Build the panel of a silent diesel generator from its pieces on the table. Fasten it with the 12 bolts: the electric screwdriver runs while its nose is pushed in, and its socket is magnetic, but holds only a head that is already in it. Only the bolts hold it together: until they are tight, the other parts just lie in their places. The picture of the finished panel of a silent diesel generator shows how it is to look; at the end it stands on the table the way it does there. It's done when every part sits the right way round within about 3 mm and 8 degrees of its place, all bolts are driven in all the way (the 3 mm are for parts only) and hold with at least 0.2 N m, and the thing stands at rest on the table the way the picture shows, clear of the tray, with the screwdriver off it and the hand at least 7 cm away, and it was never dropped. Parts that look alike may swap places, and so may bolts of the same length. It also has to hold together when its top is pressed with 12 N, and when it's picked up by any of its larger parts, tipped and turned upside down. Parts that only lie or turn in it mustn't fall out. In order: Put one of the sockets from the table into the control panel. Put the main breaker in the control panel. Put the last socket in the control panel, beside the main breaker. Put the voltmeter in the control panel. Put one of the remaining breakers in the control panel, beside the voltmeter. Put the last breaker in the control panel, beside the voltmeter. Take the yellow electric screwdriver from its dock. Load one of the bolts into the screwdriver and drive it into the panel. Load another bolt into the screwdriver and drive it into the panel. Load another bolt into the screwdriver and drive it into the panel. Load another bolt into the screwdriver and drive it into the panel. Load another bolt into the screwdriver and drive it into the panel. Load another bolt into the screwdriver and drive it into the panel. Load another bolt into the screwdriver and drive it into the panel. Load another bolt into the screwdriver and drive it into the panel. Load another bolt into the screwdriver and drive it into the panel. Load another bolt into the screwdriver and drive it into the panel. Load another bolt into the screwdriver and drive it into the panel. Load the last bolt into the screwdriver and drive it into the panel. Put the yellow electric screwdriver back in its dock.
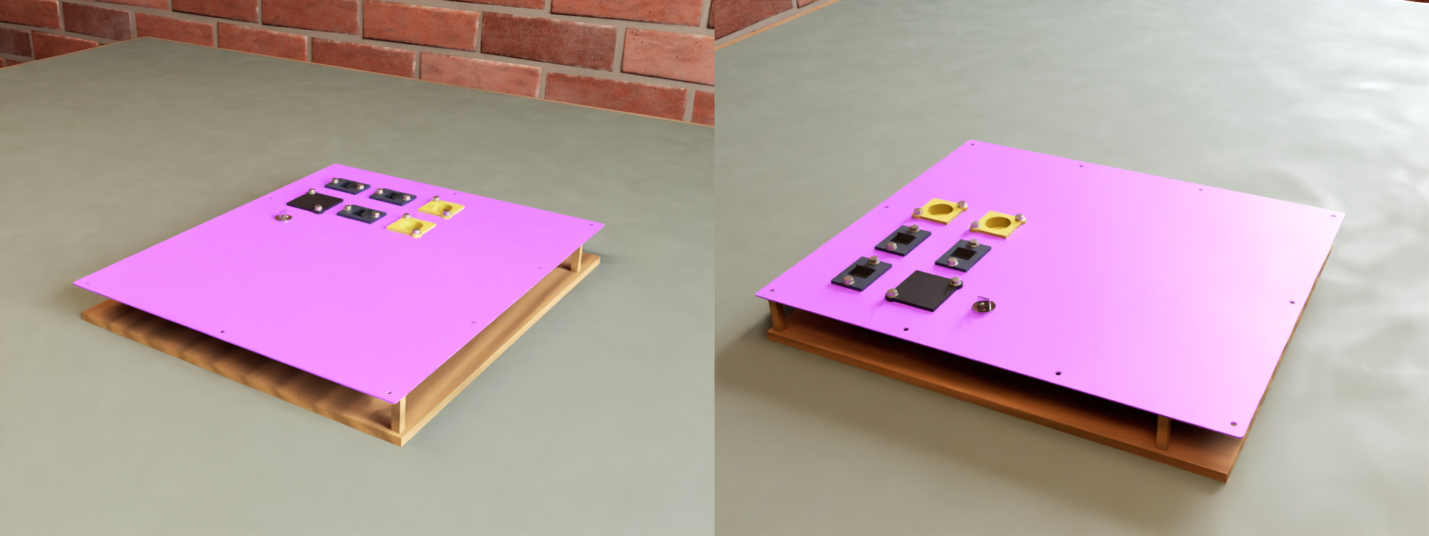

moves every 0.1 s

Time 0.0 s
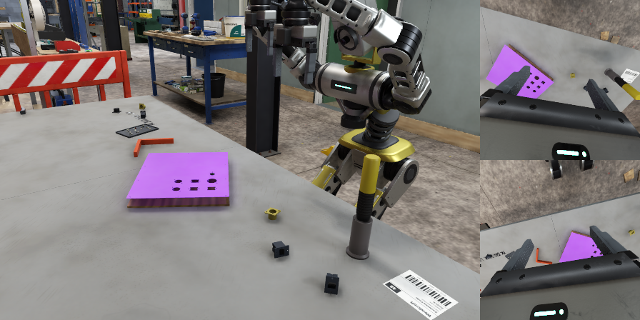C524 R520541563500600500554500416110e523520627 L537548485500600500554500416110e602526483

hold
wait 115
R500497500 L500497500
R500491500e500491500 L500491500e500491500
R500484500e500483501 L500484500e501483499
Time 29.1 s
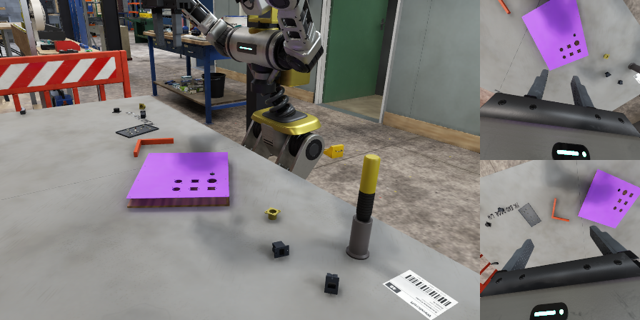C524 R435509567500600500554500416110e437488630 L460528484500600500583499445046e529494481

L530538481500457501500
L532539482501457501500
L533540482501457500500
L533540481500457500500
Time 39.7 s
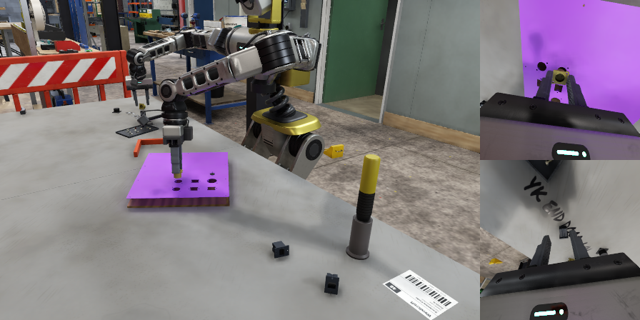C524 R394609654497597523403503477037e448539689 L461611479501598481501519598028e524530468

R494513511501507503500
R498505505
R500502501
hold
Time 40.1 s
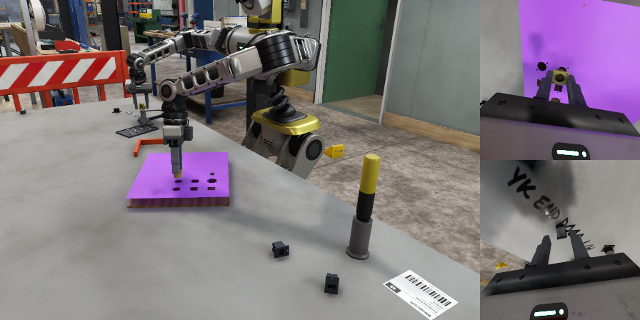C524 R393613657496597524401500483037e448540689 L461611479501598481501519598028e524530468

hold
hold
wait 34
R500500500500500500494 L500501500
R499502501 L500503500500500499500
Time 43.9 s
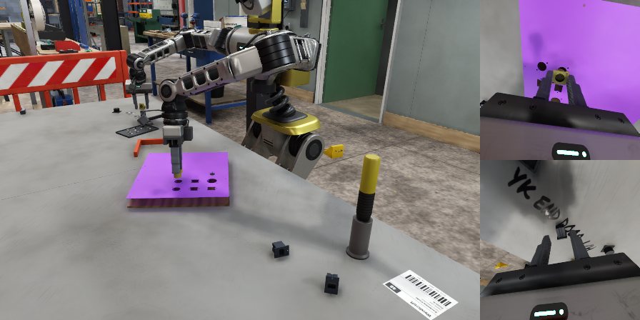C524 R393613657496597524401500483036e448540689 L461611479501598481501519598028e524530468

R499505502 L500506499500500498500
R499510504 L500506499
R499513505500501500500 L500505499
R499516506 L500504500
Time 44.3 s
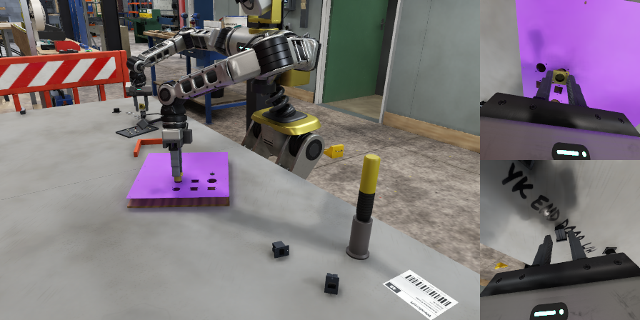C524 R393617659496597525401500484031e447539688 L461613479502598481501519598028e523532468

R499517505 L500503501
R499514504
R500510503 L500501502
R500506501 L500501502
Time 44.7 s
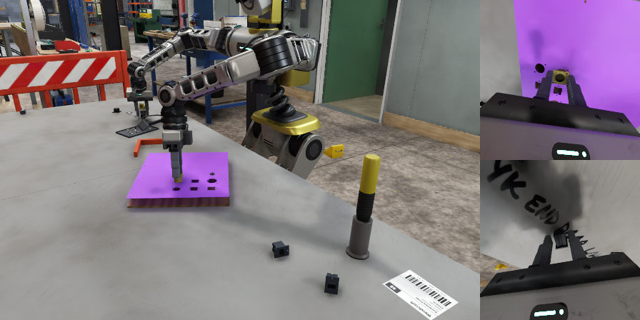C524 R392623660497597525401501484031e446539687 L461614479502598481501519598028e522532468

R500504501 L500501502
L500501502
R500501500500500500485 L501501501501500500500
L500501501504500500500
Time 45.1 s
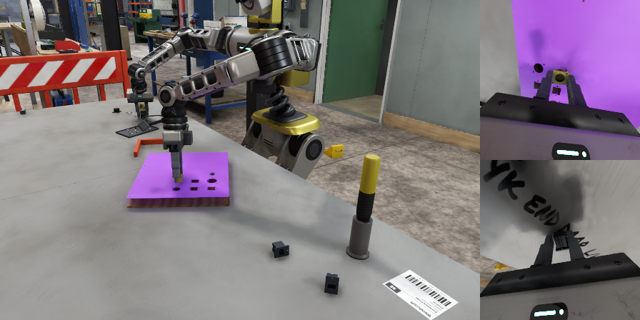C524 R392624660496597525401500484019e446539687 L461614480502598481501519598028e522532468

R500500500 L500501500507500500500
L500502500507500501500
R500500500500500500491 L500502500507500501500
R500500500500500500490 L500501501508500500500
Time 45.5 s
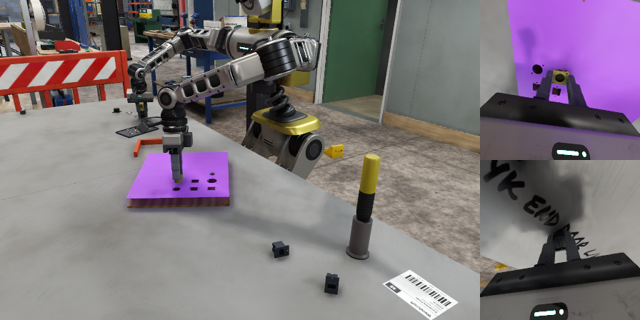C524 R392624660497597525401501484019e445539687 L461615480501599489501511599028e525534467

R500500500500500500491 L500501500508500500500
L500502500506500500500
L500502500505500500500
hold
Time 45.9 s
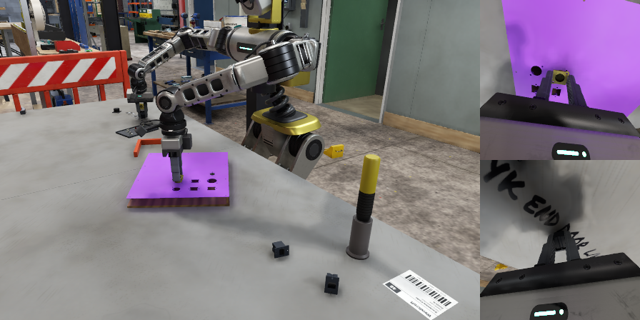C524 R392624660497597525401501484019e446539687 L461615479502600500501500600028e526536466

hold
hold
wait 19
L501502500
L500503500
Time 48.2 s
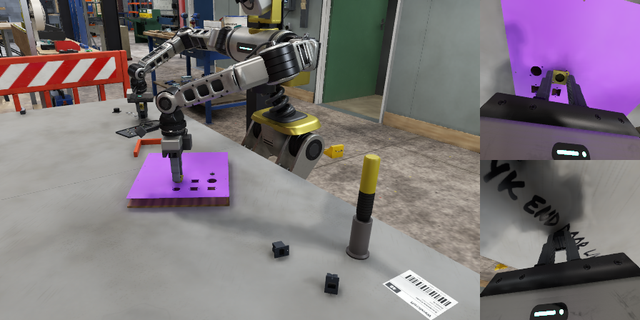C524 R392624660497597525401501484019e446539687 L461616479502600500501500600028e526536466

L500505500500500501500
L500505500
L500505500
L500503500500500500514
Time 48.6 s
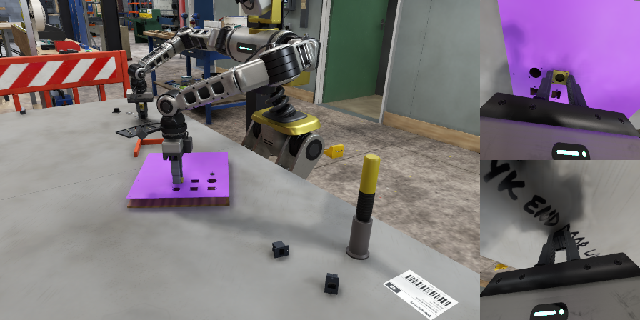C524 R392624660497597525401501484019e446539687 L461618479501600500501500600028e527537466

L500501500500500500507
hold
hold
hold
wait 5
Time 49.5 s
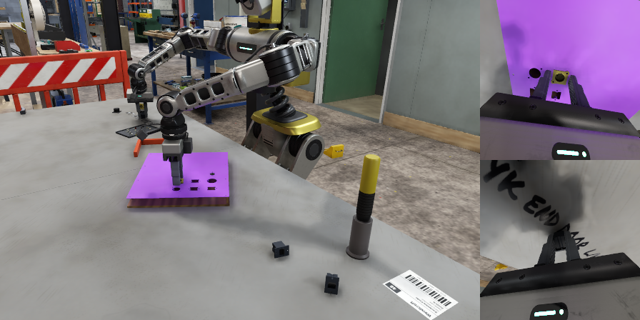C524 R392624660497597525401501484019e446539687 L461618479501600500501500600035e527537466

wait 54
R500498500 L500498500
R500493500 L500495500
R500486498500501500500 L500488502500501500500
R502478495499503500500 L499480506501502500500
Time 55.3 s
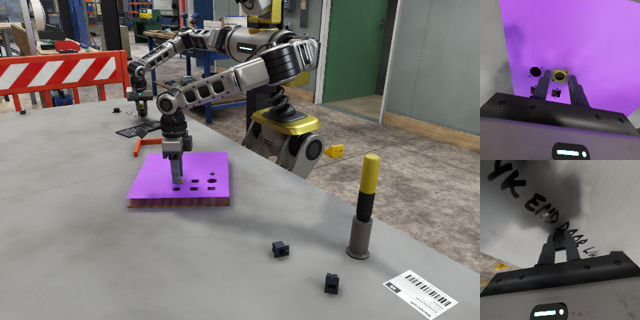C524 R392621660496597525401500485019e447539688 L461615480501600500502500600035e527536466

R507475487496508499500 L496475514502506501500
R512477477493515498500 L493473524502512502500
R516482465490522497500 L491473534503517503508
R521487455487529495500 L489473541504520504500
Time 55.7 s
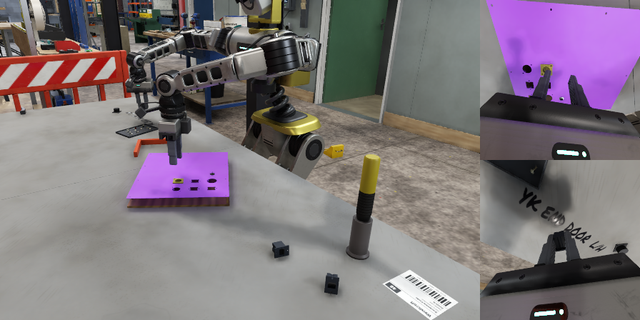C524 R396612653501598518400501500019e448540689 L459606487499600503514497599035e526531466

R524490449487533492500 L489475546504522505500
R525490448487535490500 L487475548504522505500
R524490448488535488500 L486475548504522505500e482489510
R525490447489535486500 L487474548504522506500
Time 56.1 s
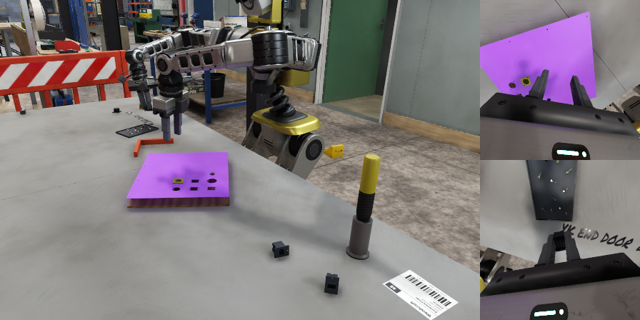C524 R407607629517598492416519550019e444538686 L453593509493599511548494587043e520528470

R525490446490534485500 L488473548504522507500
R524491446492534483500 L489474548503522507500
R524491446493533480500 L489476546502521507500
R523489446493532478500 L489479541502519506500
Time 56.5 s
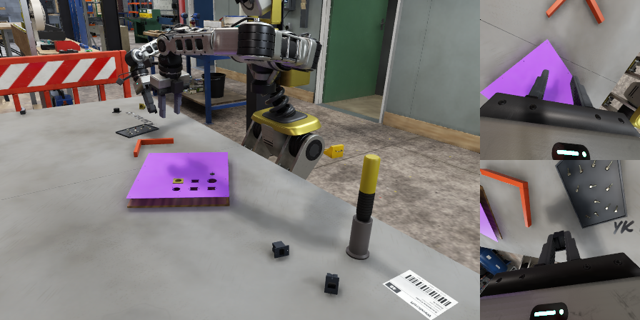C524 R417603606531590469457543579019e439536681 L449582529488598518574497567043e512524475

R524488446494531477500 L491484532502514505500
R524488446496530476500 L495489522502509503500
R523489447497528474500 L498494512501505502500
R523489447497527472500 L499498504
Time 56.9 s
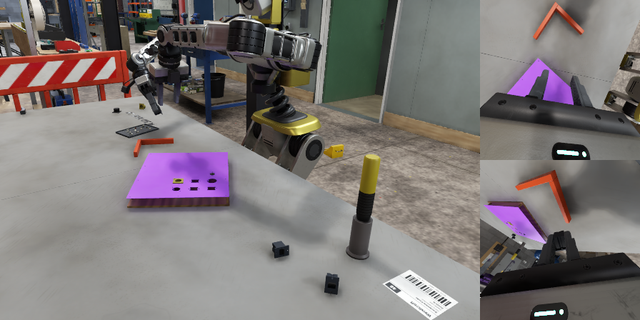C524 R427598584542574447511554584019e434535675 L446577539486597522584500555043e507523479

R523489448498525470500
R522489449499523468500
R521489449499521467500
R522489449500520467500
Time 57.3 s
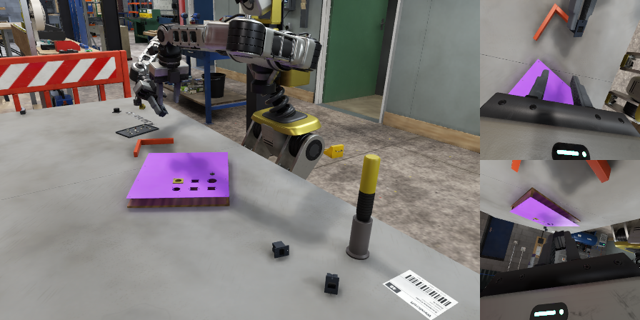C524 R437593562550551431559538571019e427537664 L446577540486597522584500554043e507523479

R521490452501517468500
R518491458501513470500
R513493468500510476500
R508496478500507484500
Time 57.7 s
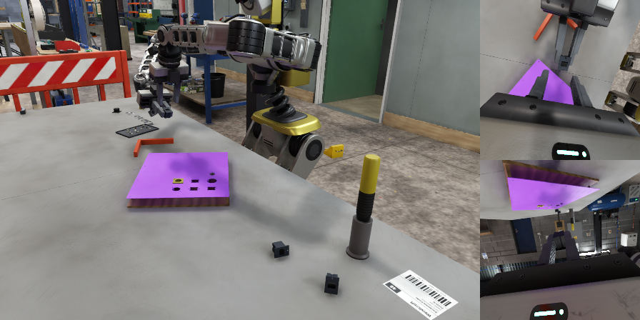C524 R444588544553530421582506557019e422544654 L446577540486597522584500555043e507523479

R505498488500504491500
R502500495
hold
hold
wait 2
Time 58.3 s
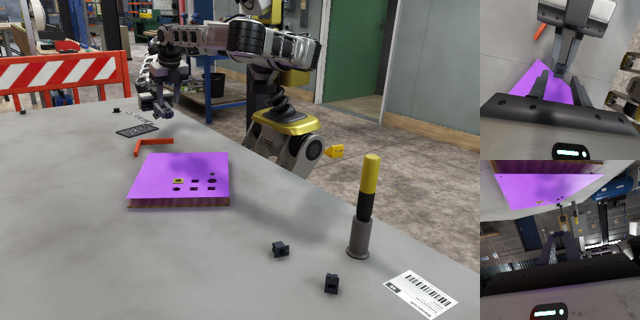C524 R445588541553526419584500554019e422546652 L446577540486597522584500555043e507523479

hold
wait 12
L500500501500500500494
L500502501
L499504501
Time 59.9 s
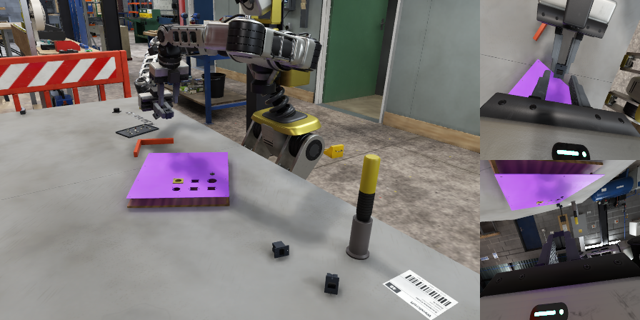C524 R445588541553526419584500554019e422546652 L446578540486597522584500555037e507523479

L499508501
L499511501501499500500
L499512502
L498512502e497502502
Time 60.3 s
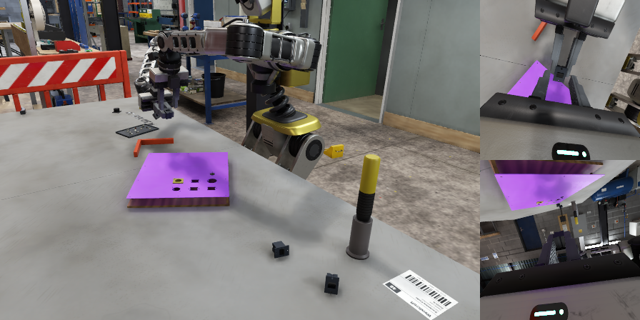C524 R445588541553526419584500554019e422546652 L446582540486596522583500555037e506525479

L498510502
L498506501
L500503500
L500501500
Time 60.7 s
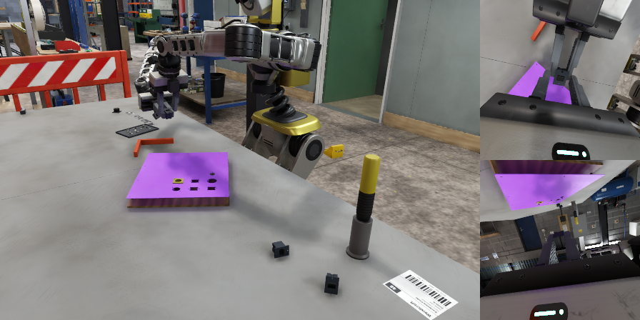C524 R445588541553526419584500554019e422546652 L445585541486596522583500555037e506526480

hold
L500500500500500500484
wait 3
R500500500
hold
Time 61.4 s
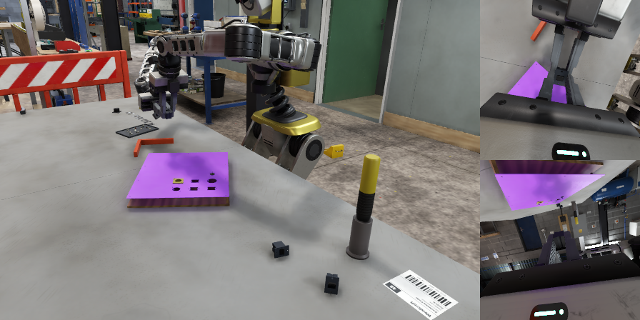C524 R445588541552526419584500554019e422546652 L445585541486596522583499555023e506526480

L500500500500500500490
L500500500500500500490
L500500500500500500490
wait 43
L500498499
L500494498
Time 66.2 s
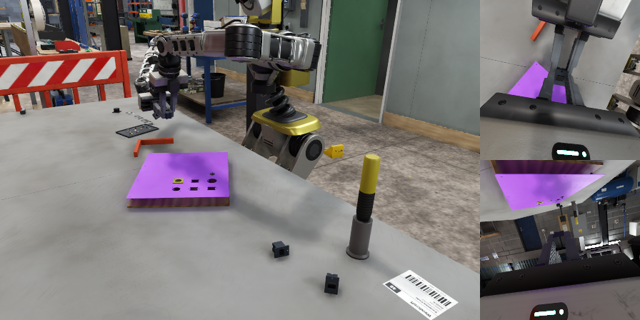C524 R445588541553526419584500554019e422546652 L445585541486596522583499555022e506526480

L500486497
L501478497
L501470497
L501466497
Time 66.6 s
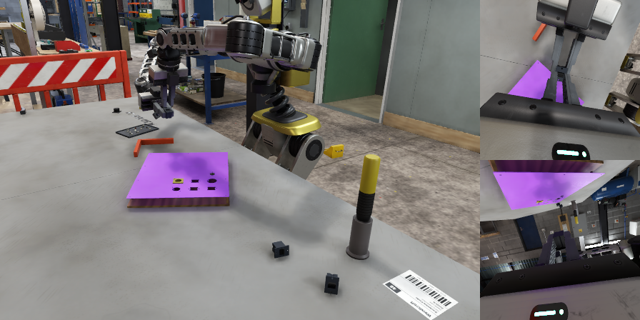C524 R445588541552526419584500554019e422546652 L445577540486596523583499555013e507522479

L501478499500500500487
L500501500
hold
hold
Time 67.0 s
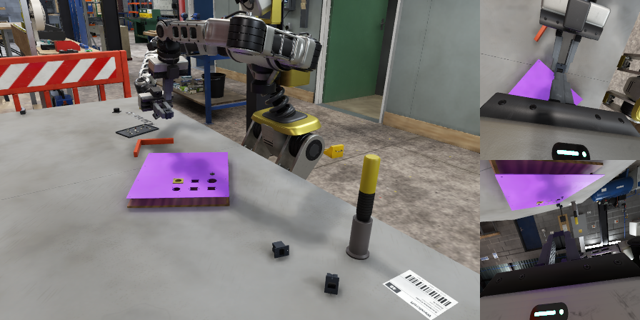C524 R445588541553526419584500554019e422546652 L446574540486596523583499555000e508521479

hold
hold
hold
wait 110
R499500499499501499500 L499500500500498500540
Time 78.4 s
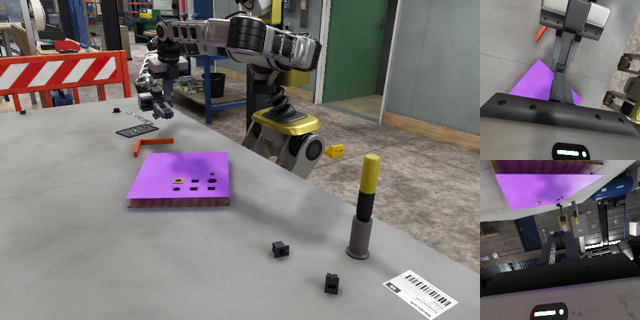C524 R445588541552526419584500554019e422546652 L446574540486596523583499555002e508521479

R495500496496504498500 L499500499500494498540
R490500492492509497500 L497501499500487496526
R483499486486515495500 L495501498499477494500
R477499482481520493500 L494501497499467492500
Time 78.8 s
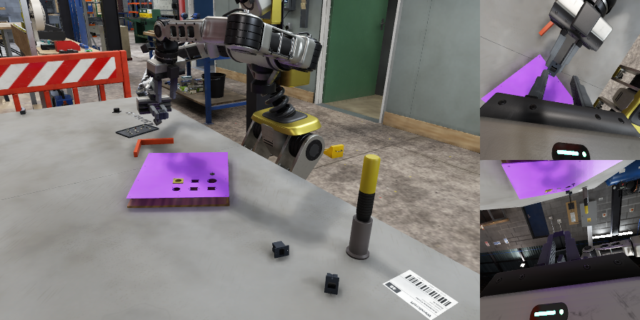C524 R440588536540510409592502540019e424555654 L444574539487597518566495575044e506520481

R474500481479522492500 L493501497499460491500
R475501483481521493500 L491502496498456491500
R482501489486515495500 L490502496497455492500e489486517
R489500494491509497500 L490502496497455493500
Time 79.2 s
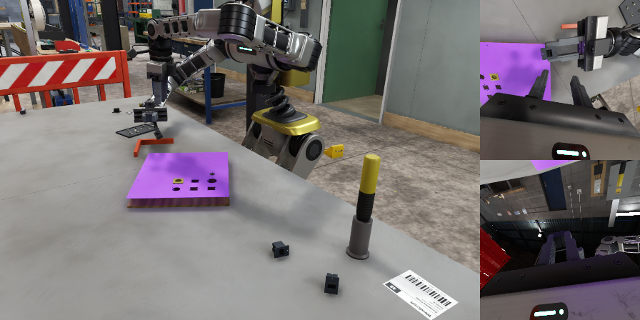C524 R432588531517486403598501517019e433577653 L441575538491599510516492598044e502515487

L491502496497454494500
R499500499499502499500 L491502496496454496500
L491502496495454497500
R501500500500500500500 L491502497495454498500
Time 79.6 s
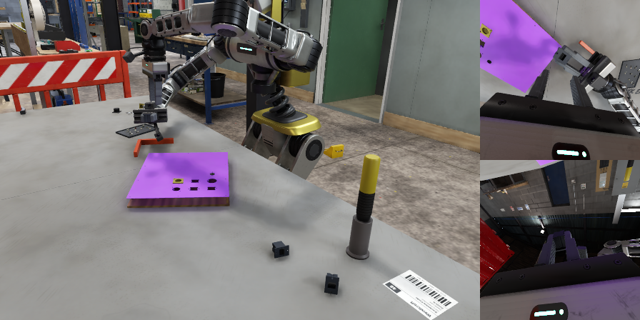C524 R431588530513482402599500513019e435580653 L437576536495600499451499587044e497511494

L491502496495454499500
R500500500 L492501496495454500500e492491520
L492502496494454502500
L491502496493456503500
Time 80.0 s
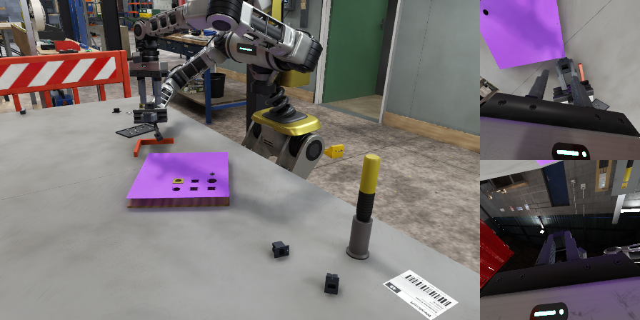C524 R431588530513482402599500513019e435580653 L433577534500599488404503529044e494508503

L492502496494460503500
L493501497495468503500
L496500498496478502500
L498500499498487501500
